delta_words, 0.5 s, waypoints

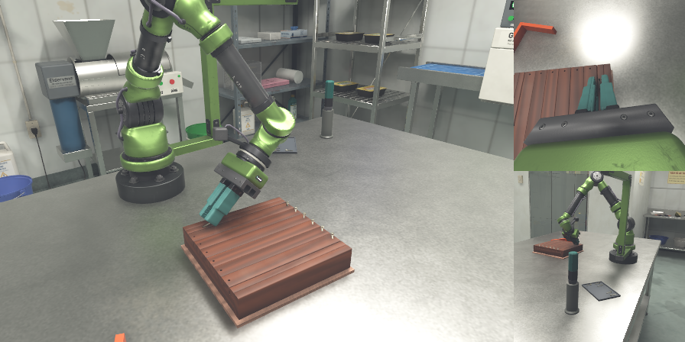R -93 363 601, -60 67 -44, -59 0 81, 11. Camera 432, -1 41 91, 100 2 0

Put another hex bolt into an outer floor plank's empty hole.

R right 3 down 2 away 3 tipnear 6 tipleft 7 close 11
